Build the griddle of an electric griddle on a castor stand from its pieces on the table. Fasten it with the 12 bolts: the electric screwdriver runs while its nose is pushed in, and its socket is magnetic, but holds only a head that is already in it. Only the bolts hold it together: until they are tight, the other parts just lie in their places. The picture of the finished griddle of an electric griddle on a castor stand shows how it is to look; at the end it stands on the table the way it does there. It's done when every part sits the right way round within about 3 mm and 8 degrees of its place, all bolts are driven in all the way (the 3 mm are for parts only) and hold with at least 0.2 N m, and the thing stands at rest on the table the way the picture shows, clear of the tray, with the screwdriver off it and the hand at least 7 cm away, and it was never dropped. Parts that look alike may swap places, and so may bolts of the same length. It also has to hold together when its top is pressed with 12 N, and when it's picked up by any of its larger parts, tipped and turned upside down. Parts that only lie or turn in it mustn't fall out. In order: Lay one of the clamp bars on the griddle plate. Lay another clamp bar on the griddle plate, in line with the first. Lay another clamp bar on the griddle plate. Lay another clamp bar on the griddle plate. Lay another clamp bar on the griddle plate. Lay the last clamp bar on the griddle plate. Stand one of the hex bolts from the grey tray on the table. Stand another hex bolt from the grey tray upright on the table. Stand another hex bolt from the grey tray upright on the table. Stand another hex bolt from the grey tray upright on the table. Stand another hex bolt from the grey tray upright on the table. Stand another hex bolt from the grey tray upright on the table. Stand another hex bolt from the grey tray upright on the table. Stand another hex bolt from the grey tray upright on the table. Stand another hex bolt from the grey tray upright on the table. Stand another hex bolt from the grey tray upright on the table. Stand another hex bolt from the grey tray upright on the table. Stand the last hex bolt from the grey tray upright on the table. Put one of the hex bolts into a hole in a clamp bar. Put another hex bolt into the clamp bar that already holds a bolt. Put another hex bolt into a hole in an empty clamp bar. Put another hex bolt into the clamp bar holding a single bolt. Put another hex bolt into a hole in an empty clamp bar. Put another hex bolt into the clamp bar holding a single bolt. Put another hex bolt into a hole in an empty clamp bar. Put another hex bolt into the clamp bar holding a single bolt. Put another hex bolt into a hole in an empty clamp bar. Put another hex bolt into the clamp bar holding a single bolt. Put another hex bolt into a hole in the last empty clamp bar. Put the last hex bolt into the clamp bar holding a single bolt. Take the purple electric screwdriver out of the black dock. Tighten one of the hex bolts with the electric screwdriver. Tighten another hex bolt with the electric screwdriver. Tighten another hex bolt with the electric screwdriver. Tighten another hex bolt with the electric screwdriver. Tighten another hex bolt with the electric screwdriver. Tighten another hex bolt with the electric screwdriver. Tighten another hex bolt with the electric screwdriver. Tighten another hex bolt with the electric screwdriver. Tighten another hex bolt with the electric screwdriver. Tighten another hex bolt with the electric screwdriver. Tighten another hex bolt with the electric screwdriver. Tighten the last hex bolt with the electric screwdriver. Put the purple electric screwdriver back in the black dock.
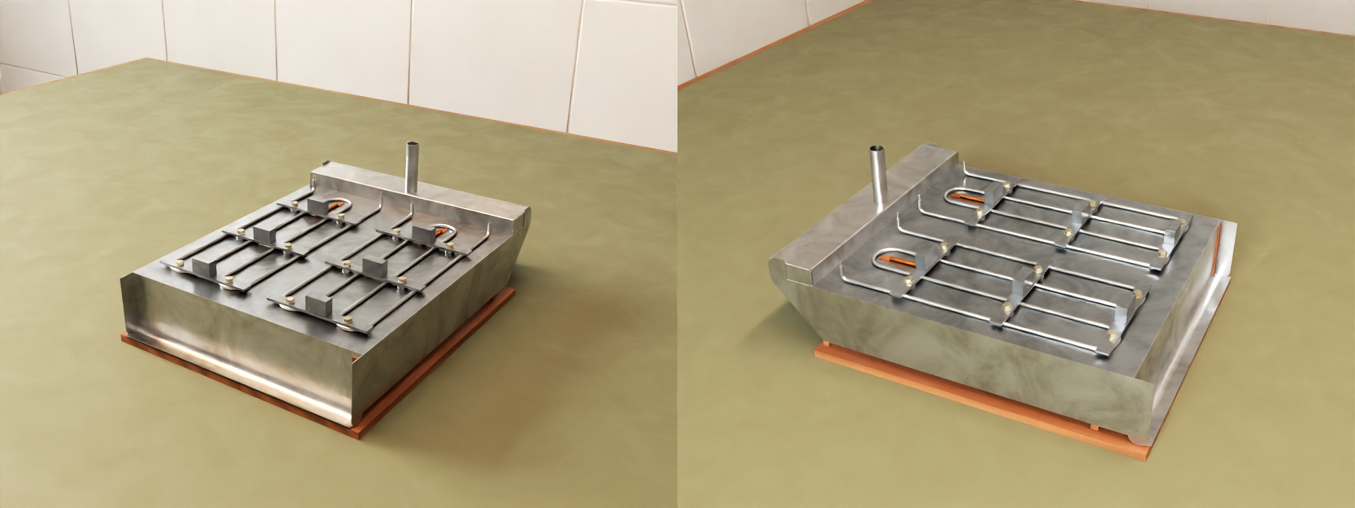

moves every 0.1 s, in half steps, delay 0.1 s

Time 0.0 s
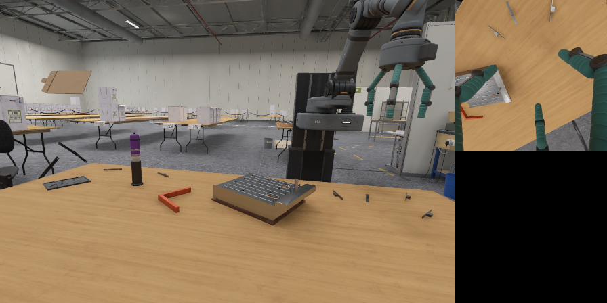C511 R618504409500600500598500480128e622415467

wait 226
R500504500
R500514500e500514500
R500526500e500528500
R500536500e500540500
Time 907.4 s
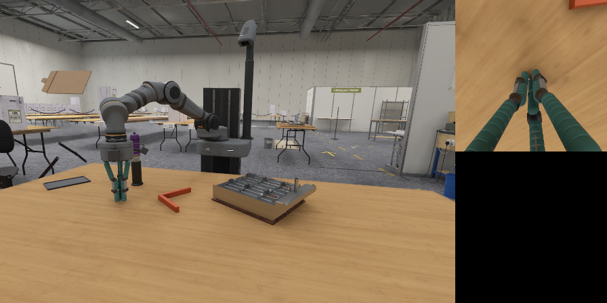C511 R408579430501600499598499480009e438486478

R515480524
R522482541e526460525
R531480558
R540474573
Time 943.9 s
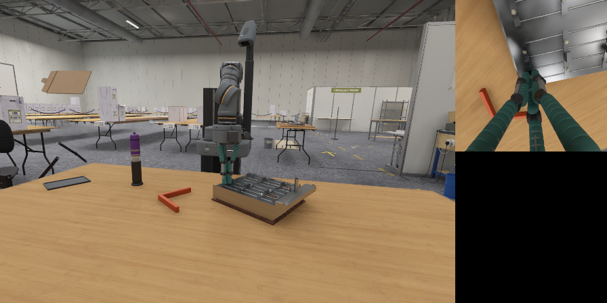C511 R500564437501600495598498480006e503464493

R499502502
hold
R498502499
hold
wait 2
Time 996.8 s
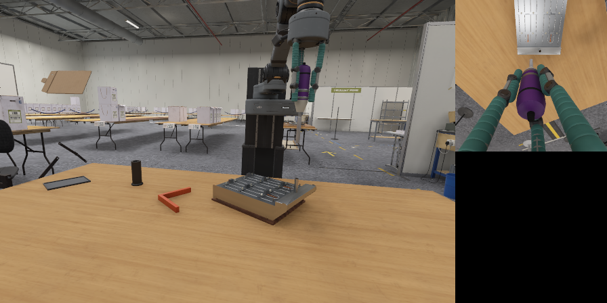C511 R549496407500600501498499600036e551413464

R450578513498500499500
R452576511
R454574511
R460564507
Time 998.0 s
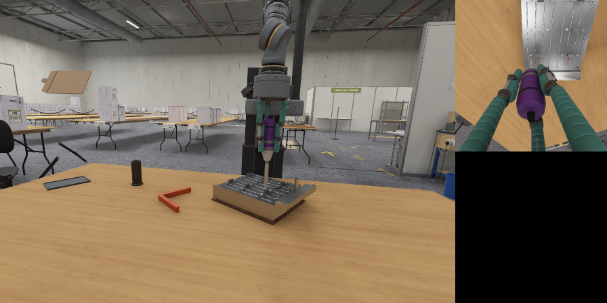C511 R531528410500600500499500600036e541421458

hold
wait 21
R498498499501500498500
R494502495507500498500
R487506488512500497500
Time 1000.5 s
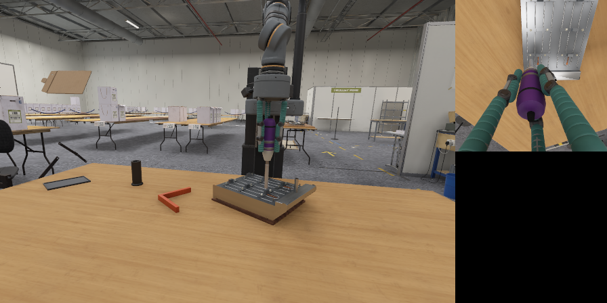C511 R530528410501600503498497600036e540423457

R480512483518500493500
R480514480522500491500
R483512482516500492500
R491510488508500496500
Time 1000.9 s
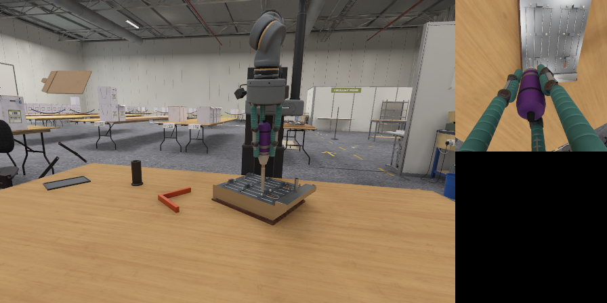C511 R526531406506598518498482598036e533442449

R498504496
R501502498500500500500
hold
hold
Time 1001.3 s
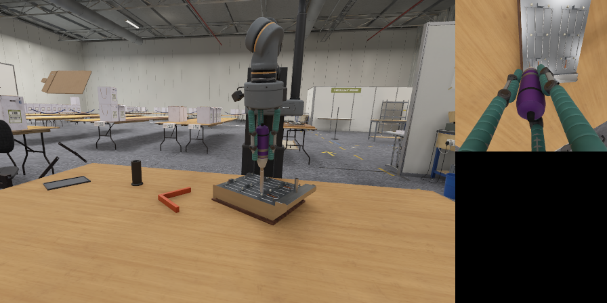C511 R526532406507598519497481598036e532447448

hold
hold
hold
hold
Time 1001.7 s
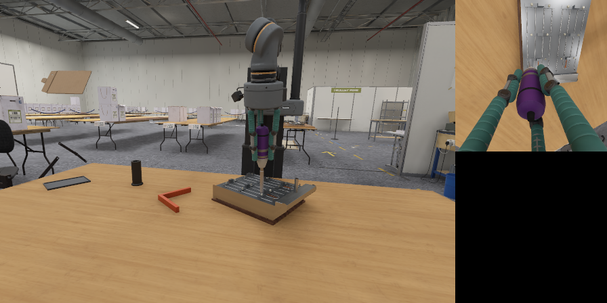C511 R526532406507598519497481598036e532446448

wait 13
R499498502
R498498503500500497500
hold
hold
hold
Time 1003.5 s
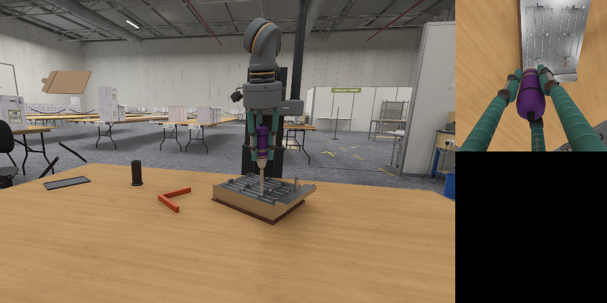C511 R526532406508598519497482598036e531446448

hold
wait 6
R500498500
R500502500
R499508502
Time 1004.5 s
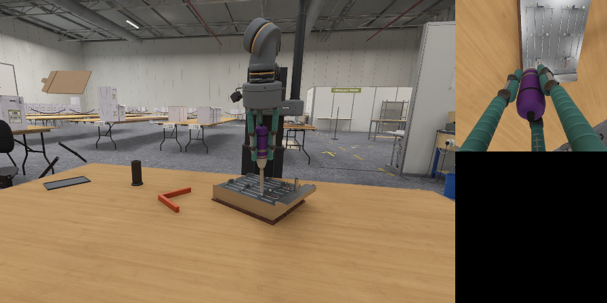C511 R526532406508598519497481598036e531447448

R500510500
R500508500e500518500
R499496502e500498500
hold
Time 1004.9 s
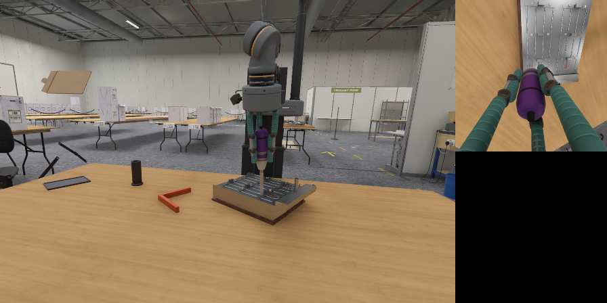C511 R526534406508598519497481598036e531448448

hold
hold
R501498498
hold
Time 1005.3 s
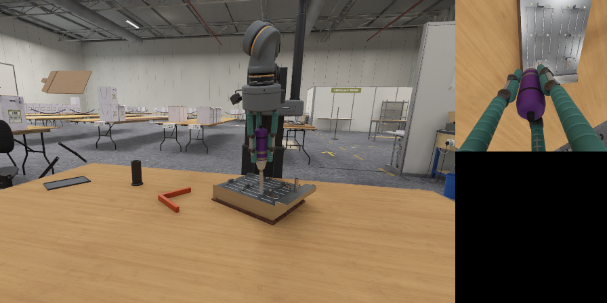C511 R525534406508598519497481598036e531447448

hold
hold
hold
hold
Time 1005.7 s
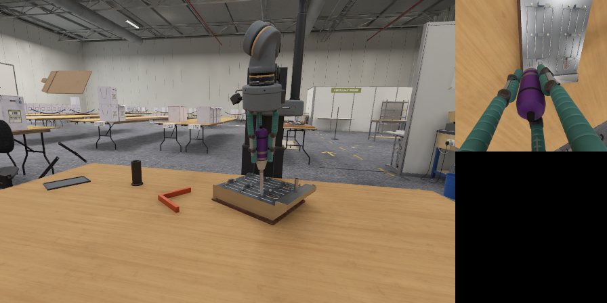C511 R526534406508598519497481598036e531447448

hold
R501498506496500502500
R504498511492500504500
R508498516488500506500
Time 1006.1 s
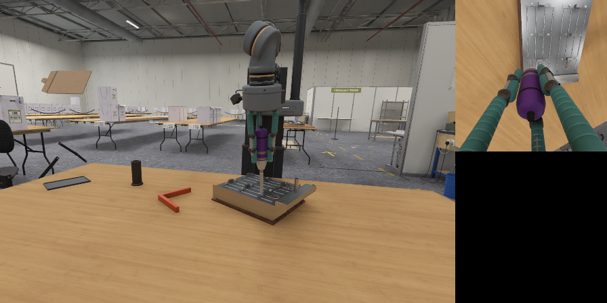C511 R526534406507598517497484599036e532441450

R512498521485500506500
R512498524484500508500
R509500524487500508500
R506502519491500506500
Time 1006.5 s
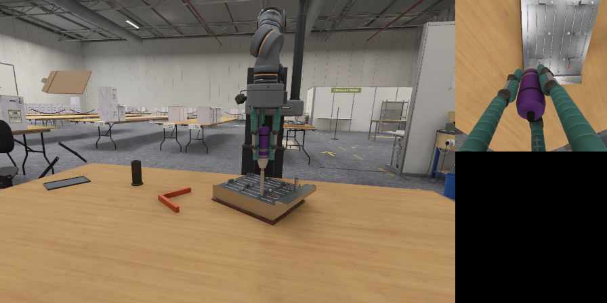C511 R528533411501600503498497600036e538425456

R503502512495500504500
hold
hold
hold
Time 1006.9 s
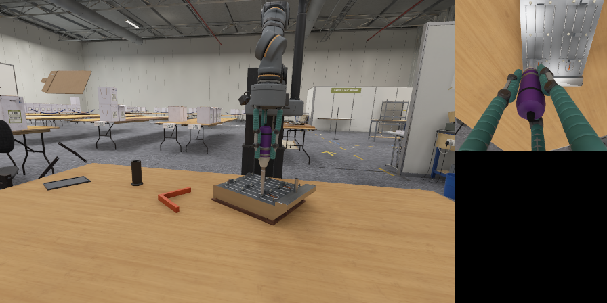C511 R529533413500600500499500600036e539423458

hold
hold
hold
Re487494500
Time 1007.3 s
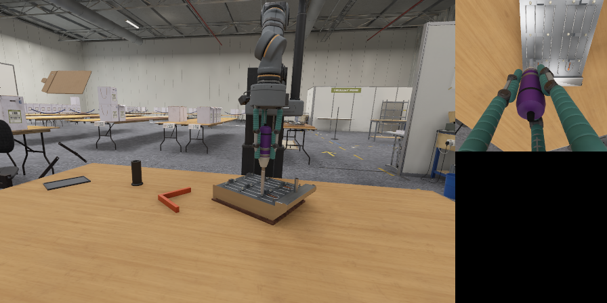C511 R529533413500600500499500600036e539423458

hold
hold
hold
hold
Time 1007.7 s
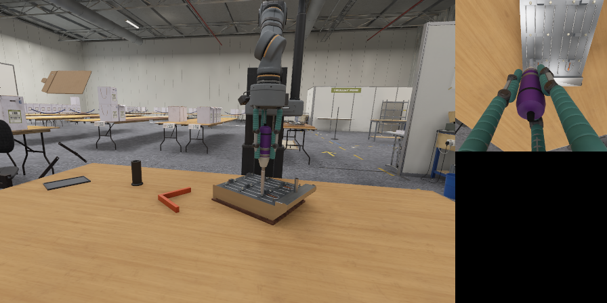C511 R529533413500600500498500600036e537422458

hold
hold
hold
R498504499
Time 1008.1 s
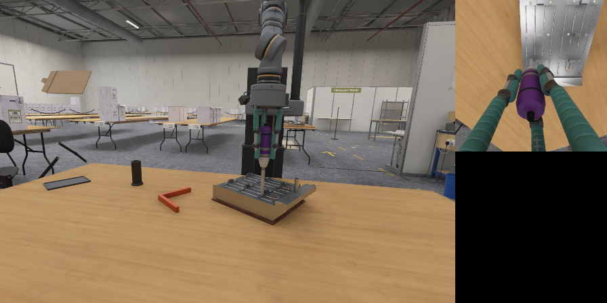C511 R529533413500600500498500600036e537422458

R500506500
R500506500
R498506499
R498506499
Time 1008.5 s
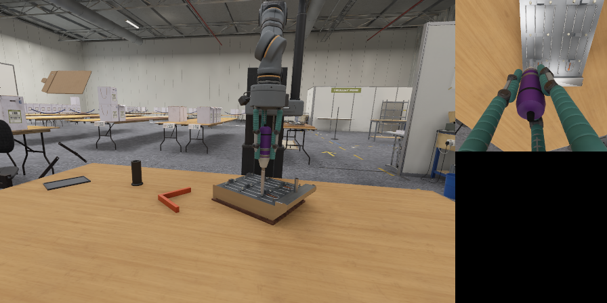C511 R529534413500600500498500600036e537423457

R498506499
R500508500
hold
hold
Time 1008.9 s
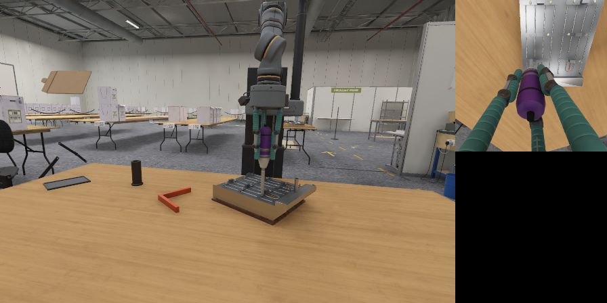C511 R529534413500600500498500600036e537423457

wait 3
R498504499
R498500499
R498494499
R500488500
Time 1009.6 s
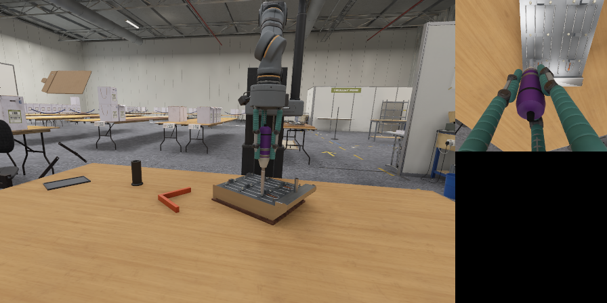C511 R529533413500600500498500600036e537422458

R501484498
R509484494
R512492491
R513498490
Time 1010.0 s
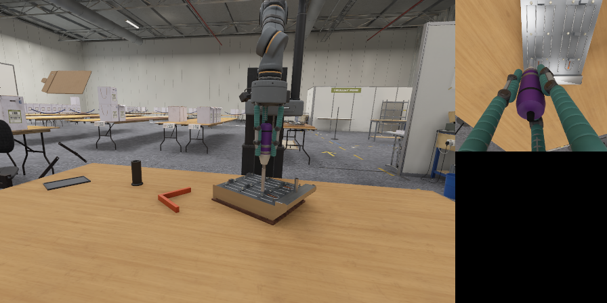C511 R530531412499600500499500600036e538422458

R510498493
hold
hold
hold
